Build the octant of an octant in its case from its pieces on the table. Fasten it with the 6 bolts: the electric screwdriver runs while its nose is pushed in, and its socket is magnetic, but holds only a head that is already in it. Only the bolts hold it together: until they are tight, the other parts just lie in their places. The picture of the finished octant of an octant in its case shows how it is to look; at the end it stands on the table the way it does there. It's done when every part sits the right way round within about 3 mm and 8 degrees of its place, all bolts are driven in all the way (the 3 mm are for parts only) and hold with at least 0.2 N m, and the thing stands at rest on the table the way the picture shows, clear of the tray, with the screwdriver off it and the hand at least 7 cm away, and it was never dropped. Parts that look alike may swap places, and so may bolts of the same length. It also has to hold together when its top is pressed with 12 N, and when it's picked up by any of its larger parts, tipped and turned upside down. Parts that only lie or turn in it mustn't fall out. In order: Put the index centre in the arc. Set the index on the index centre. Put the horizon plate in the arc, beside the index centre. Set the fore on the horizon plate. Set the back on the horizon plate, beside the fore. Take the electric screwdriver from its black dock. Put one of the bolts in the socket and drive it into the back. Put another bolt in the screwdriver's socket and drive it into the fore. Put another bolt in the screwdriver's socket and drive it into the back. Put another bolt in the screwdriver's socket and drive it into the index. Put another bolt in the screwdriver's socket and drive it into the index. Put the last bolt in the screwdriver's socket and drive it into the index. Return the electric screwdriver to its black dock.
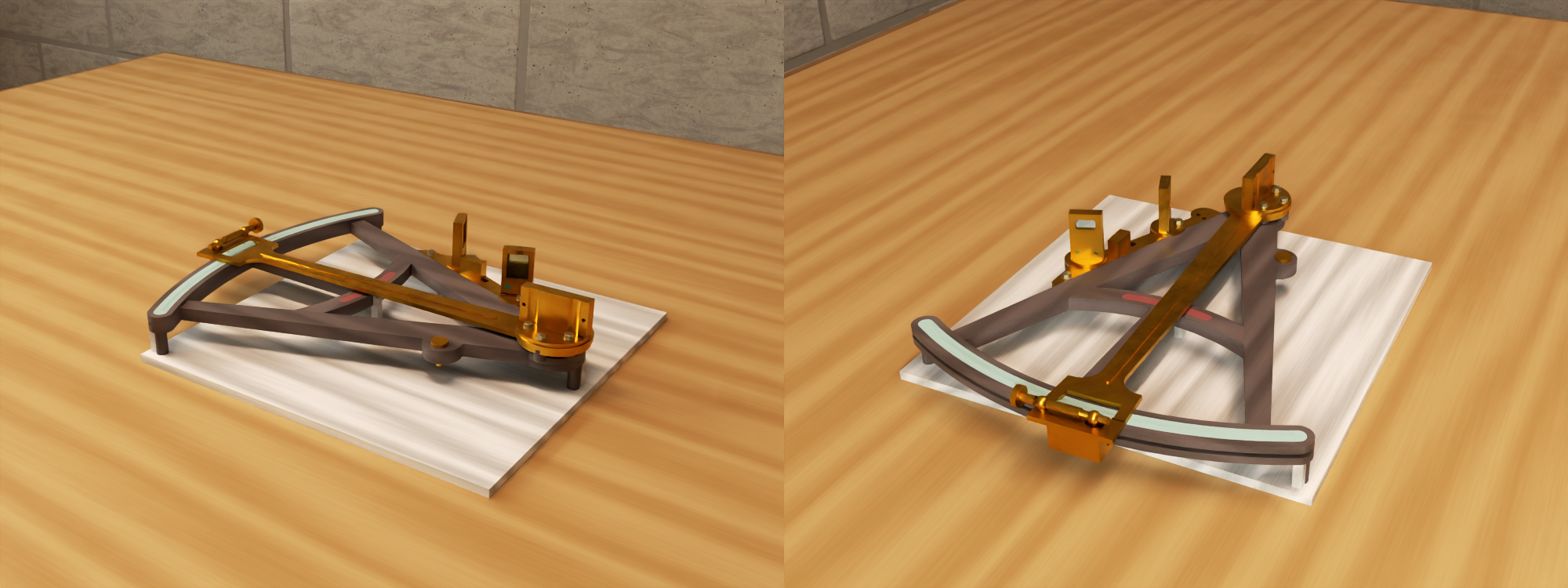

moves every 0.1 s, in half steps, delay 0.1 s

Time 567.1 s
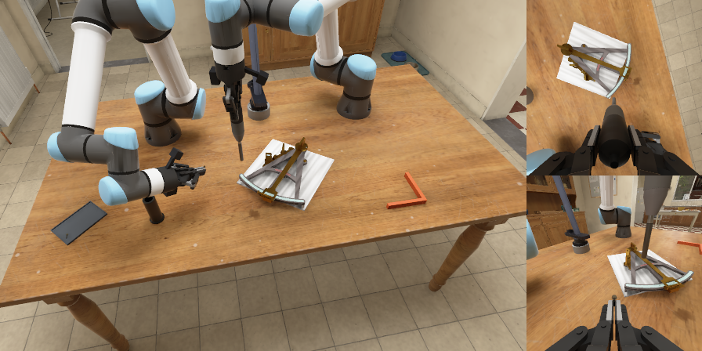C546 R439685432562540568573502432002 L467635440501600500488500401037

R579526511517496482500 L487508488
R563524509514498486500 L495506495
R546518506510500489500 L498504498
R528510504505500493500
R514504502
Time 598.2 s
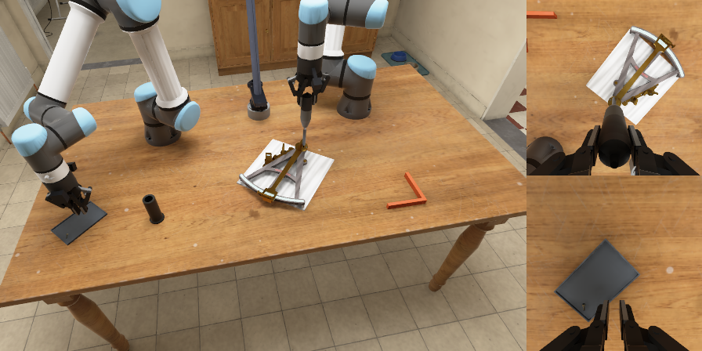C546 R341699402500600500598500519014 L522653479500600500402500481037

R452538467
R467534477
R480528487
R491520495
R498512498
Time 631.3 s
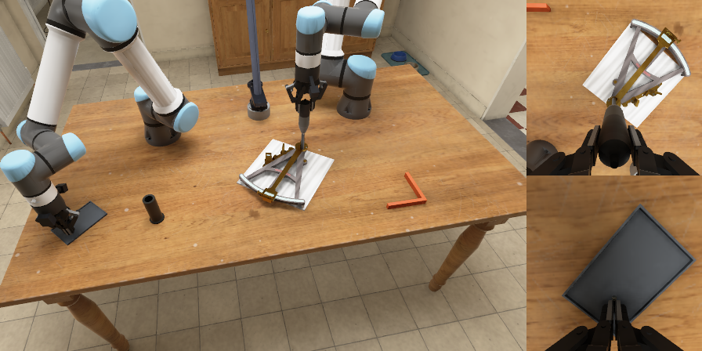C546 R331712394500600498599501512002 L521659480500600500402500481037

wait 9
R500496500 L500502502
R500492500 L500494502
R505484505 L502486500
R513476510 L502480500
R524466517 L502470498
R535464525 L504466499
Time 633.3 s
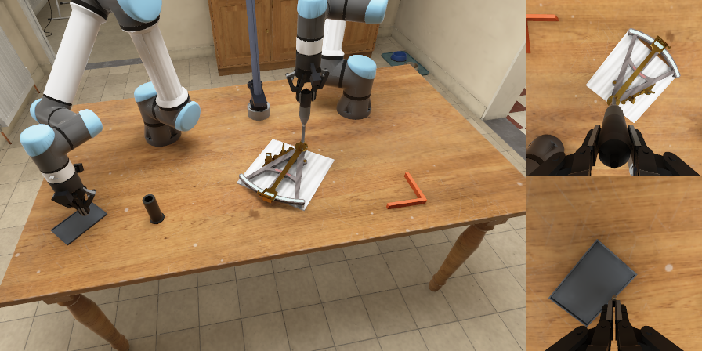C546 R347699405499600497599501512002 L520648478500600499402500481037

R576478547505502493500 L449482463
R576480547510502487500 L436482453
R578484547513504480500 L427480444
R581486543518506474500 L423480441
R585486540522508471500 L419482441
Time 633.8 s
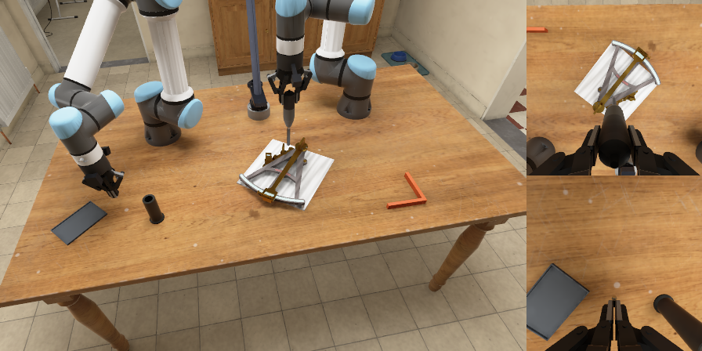C546 R368694418508600503599492510002 L505643467501600500402501481037

R588486536528510470500 L417480442
R590486532533510468500 L415478440
R589488528535510468500 L417478442
R589488526536512471500 L423480443
R590490522540514473500 L430482448
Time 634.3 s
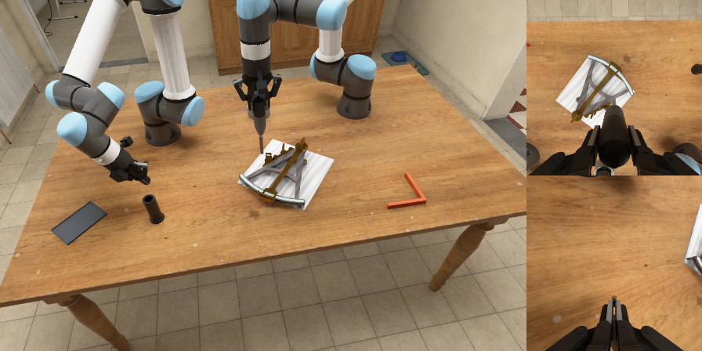C546 R393691428534591525594466496002 L482638450501600500402501481037

R590492518541514477500 L438484453
R591494514545514480500 L445488460500500502500
R593496513547514484500 L453494463
R596498509548514486500 L463502473
R596498505550514491500 L476508483
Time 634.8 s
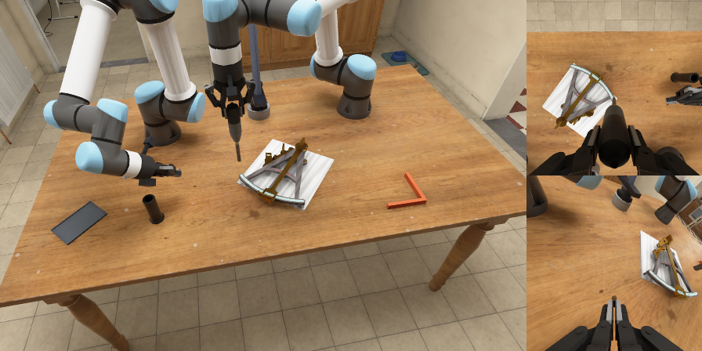C546 R418689434553568551585457469002 L465634438500600500402500481037

R596500503551512495500 L489510490
R597502501551512497500 L497508495
R591506500550512501500 L500502500
R587510500550512503500
R577512498546510504500
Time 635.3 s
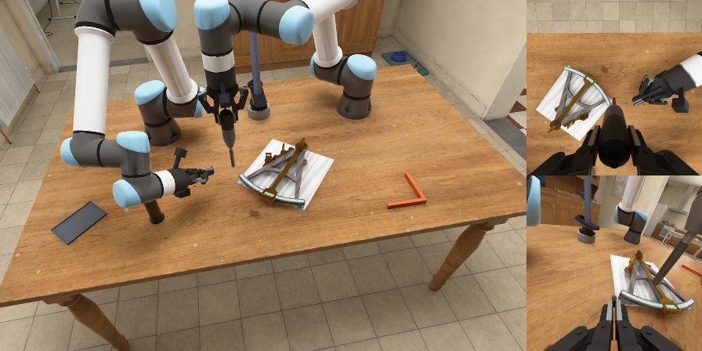C546 R444689435561538569579476444002 L462637436500600500402500481037

R563512498538508505500
R544508500528506504500
R528504500518504502500 L500498500
R514502498
R504502499504502501500
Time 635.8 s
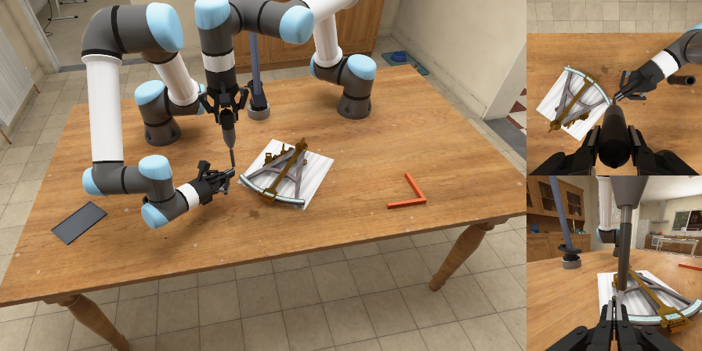C546 R459691435564519574576498435002 L462637436500600500402500481037

hold
R500502500500500500500
hold
R500500500
hold
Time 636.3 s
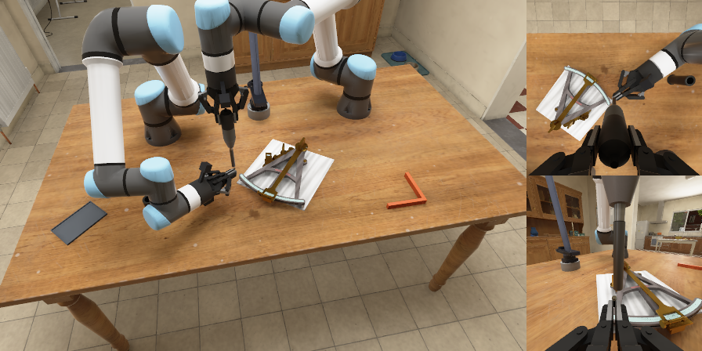C546 R460691435564518574576499435002 L462637436500600500402500481037

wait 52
L500500502
L501506508
L501512510
L499514506
R500498500 L500512502
hold
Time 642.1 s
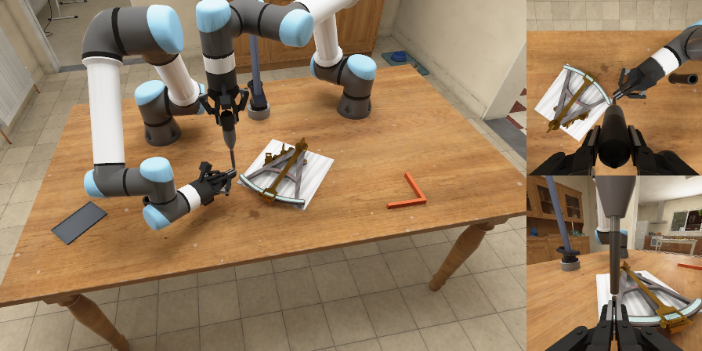C546 R460691435564518574576499435002 L462640437500600500402500481037

hold
hold
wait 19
L500500500
L500504500500498500500
L500502500500484500500
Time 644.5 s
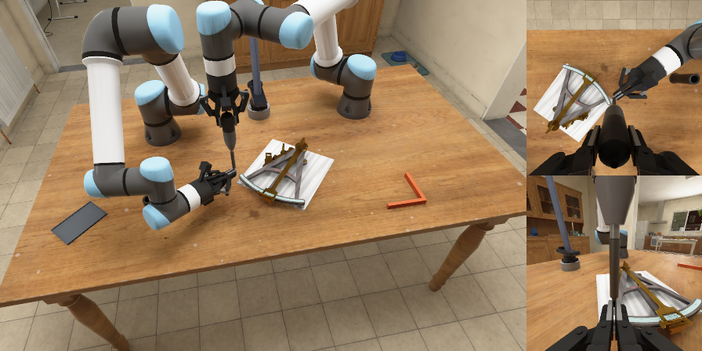C546 R460691435564518574576499435002 L462641437500600500402500481037

L500500500500470500500
L500500500500464500500
L500500500500464500500
L500500500500464500500
L500498500500464500500
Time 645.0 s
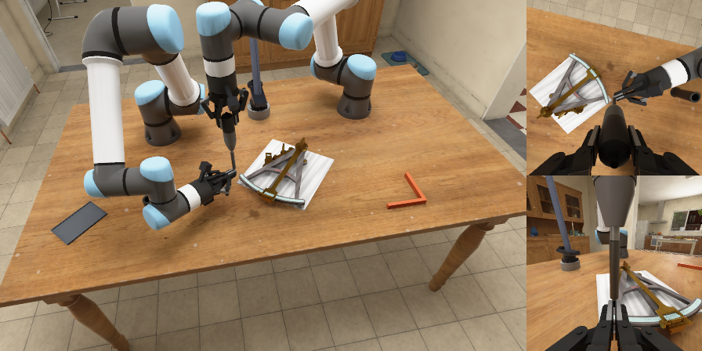C546 R460691435564518574576499435002 L462641437500600500410500457037

L500498500500464500500
L500498500500464500500
L500498500500466500500
L498496500498464500500
L498496500500464500500
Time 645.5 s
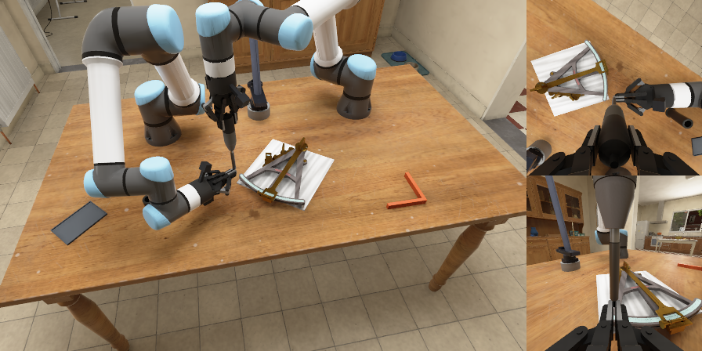C546 R460691435564518574576499435002 L462641437501600500430500428037

L500496498500464500500
L500496500500464502500
L500496500498464500500
L500496500498466500500
L500496500500466500500
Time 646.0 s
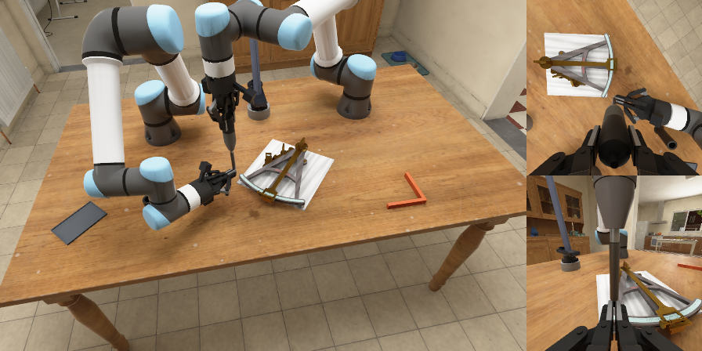C546 R460691435564518574576499435002 L461641437501600500459500409037

L500496500500464500500
L500498500500466500500
L500498500500480500500
hold
L500498500
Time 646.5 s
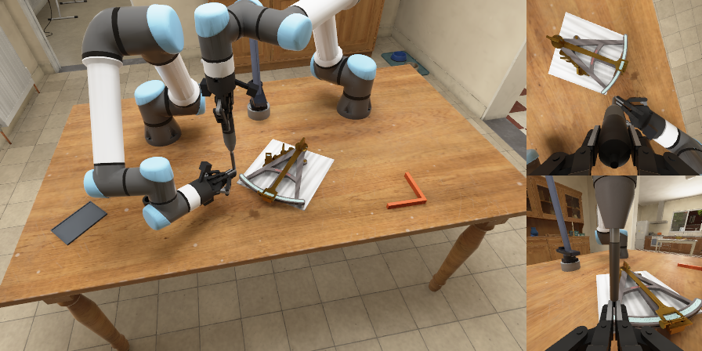C546 R460691435564518574576499435002 L462641437501600500487500401037

hold
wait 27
R500502500500500500514
R500502500500500500508
hold
hold
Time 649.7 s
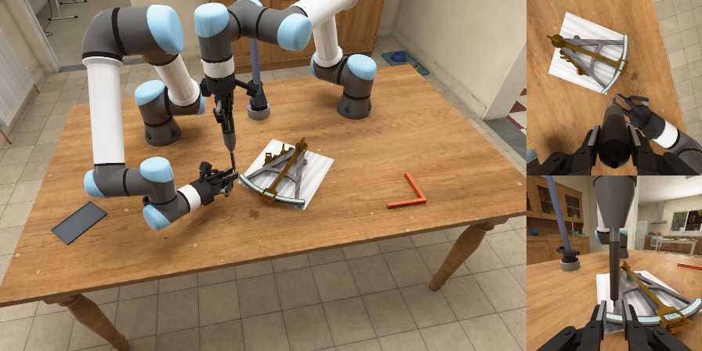C546 R460691435564518574576499435014 L462641437501600500487500401037

hold
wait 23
R496498497
R493498495500500500503
R487494490
R484486486500498500512
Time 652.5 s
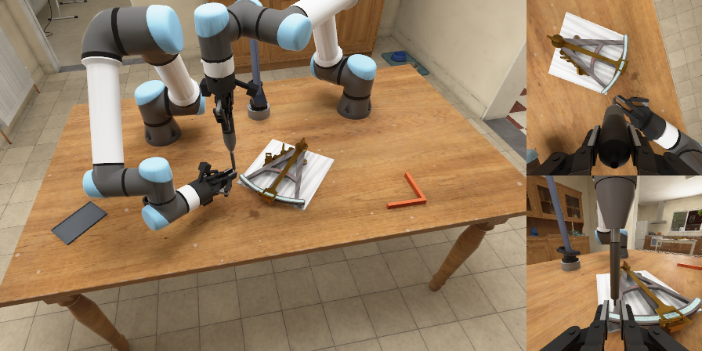C546 R459691435564518574576499435014 L462641437501600500487500401037

R476474481498498502500 L502496500
R471462478496498501513 L504492503
R468448480496496501500 L511488510
R468438484495494503512 L520488517
R468430486493492505500 L533490525
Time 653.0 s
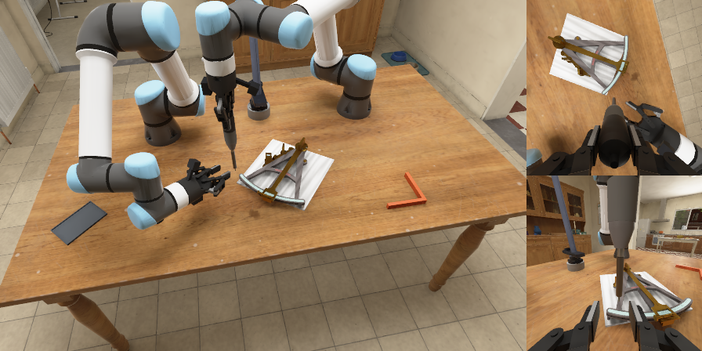C546 R452682430563521575577498436040 L463640438501600500487500401037

R468428484493492505509 L544494532
R468426486495494505500 L555498542
R467424487495494503500 L562502549
R469426488495494503504 L568504552
R472430486495494505500 L570504550
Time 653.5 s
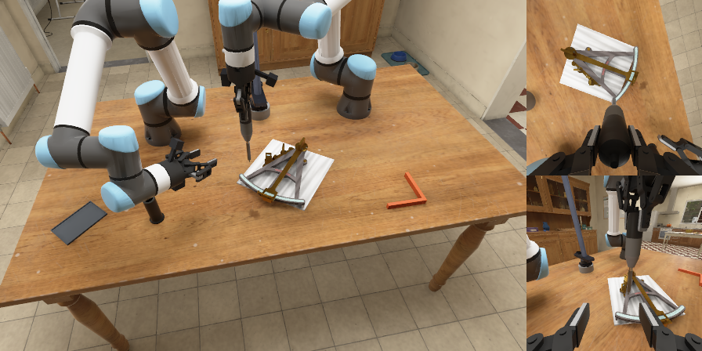C546 R443662425557529577580498441064 L476640448501600500487500401037

R475438489495494505500 L572504552500500500500
R481452491497494504500 L572504552
R485466494 L570504552
R491478495500498500500 L570504550
R496490497 L568504550
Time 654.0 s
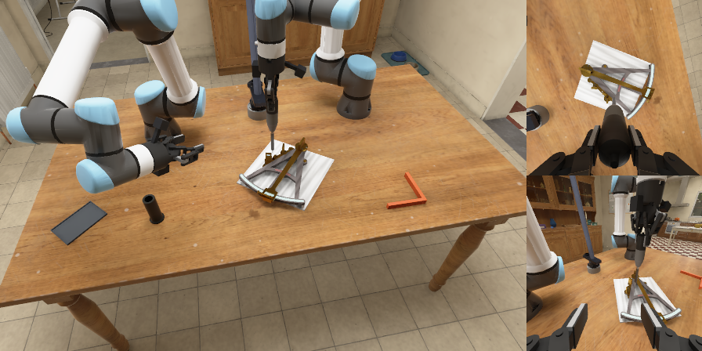C546 R437647423553535578583499444068 L495642462500600499487499401037

R498496500500498500500 L568504552
L566506549
L568504548
L562506547
L556512546
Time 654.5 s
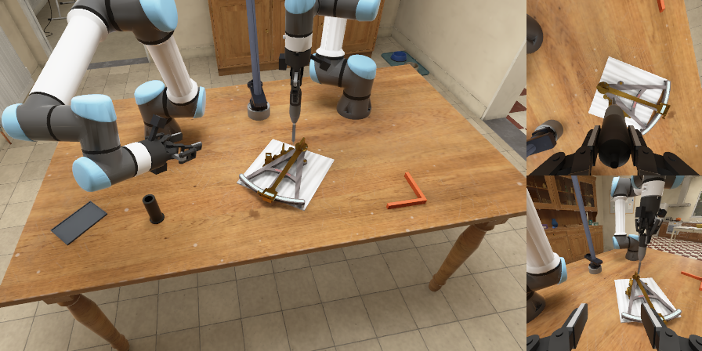C546 R436646422552535578583499445068 L514644476500600500487500401037

L544518536
L533520525
L518520515
L507522509
L499516504
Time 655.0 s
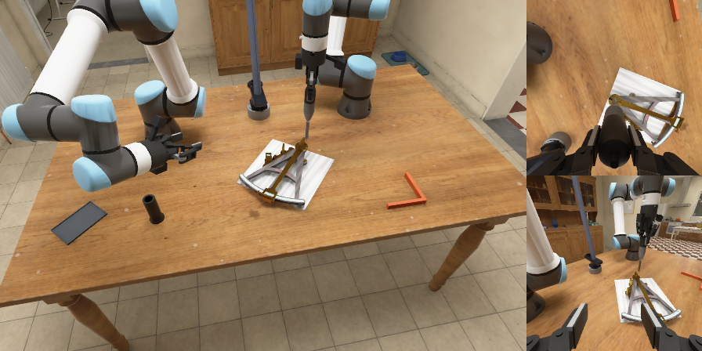C546 R436646422552535578583499445068 L525650485500600500487500401037

L498508502
hold
L500500500
hold
hold
hold
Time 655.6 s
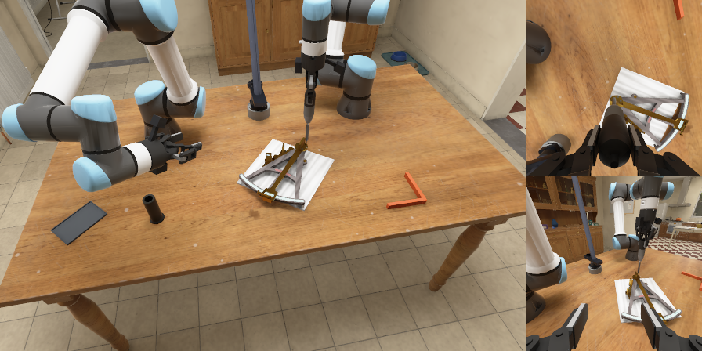C546 R436646422552535578583499445068 L525653486501600500487500401037

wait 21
L498500502
L495504503
L495506503
L496502501
hold
hold
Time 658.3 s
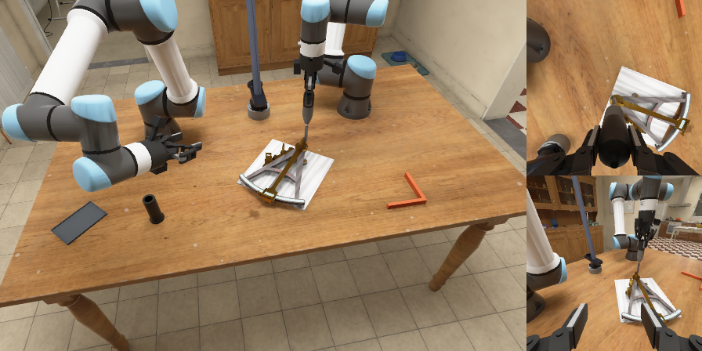C546 R436646422552535578583499445068 L524654486501600500487500401037

hold
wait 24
L500502500
L500506500
L500508500
L500508500
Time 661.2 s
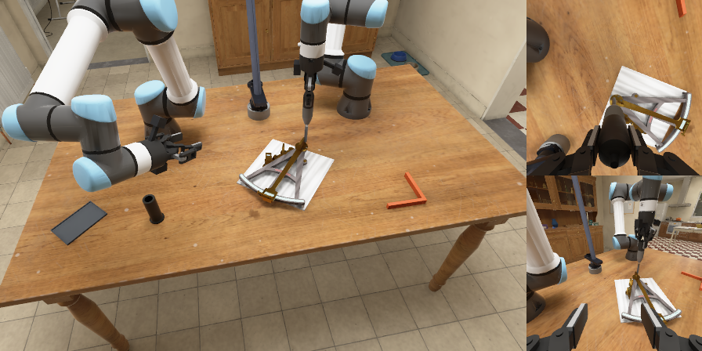C546 R436646422552535578583499445068 L524655486501600500487500401037

L500508502
L500510502
hold
hold
L500504500
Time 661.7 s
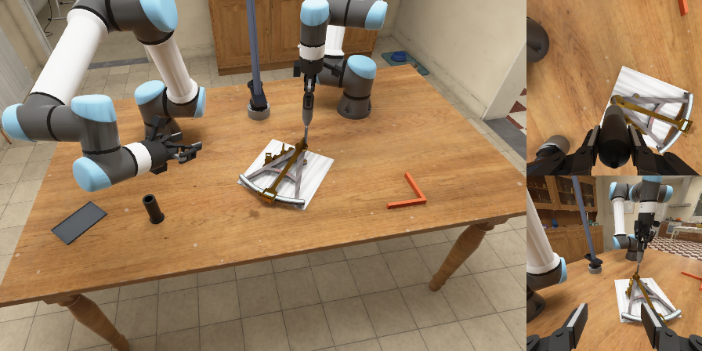C546 R436646422552535578583499445068 L524657486501600500487500401037

hold
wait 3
L500500500
L500504500
L500508500
L500510500
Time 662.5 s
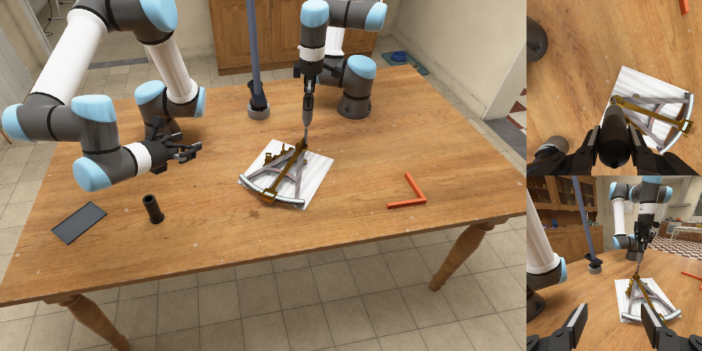C546 R436646422552535578583499445068 L524657486501600500487500401037

hold
hold
hold
hold
L500508502
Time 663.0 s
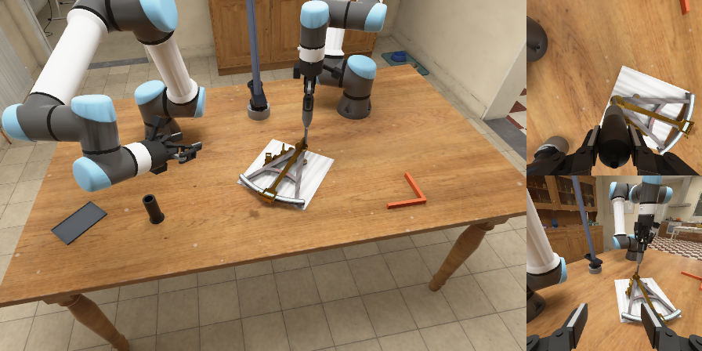C546 R436646422552535578583499445068 L524658486501600500487500401037

hold
hold
hold
hold
L500508500
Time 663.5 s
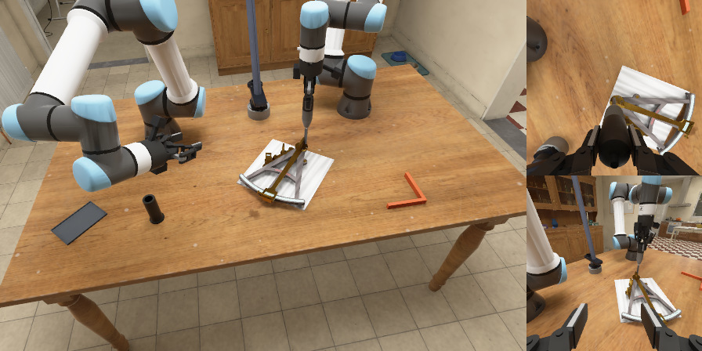C546 R436646422552535578583499445068 L524658486501600500487500401037

hold
hold
hold
L502508502
hold
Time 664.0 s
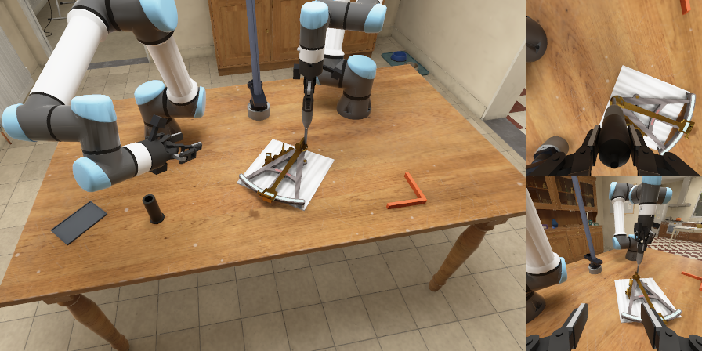C546 R436646422552535578583499445068 L524658486501600500487500401037

hold
L500508500
hold
hold
hold
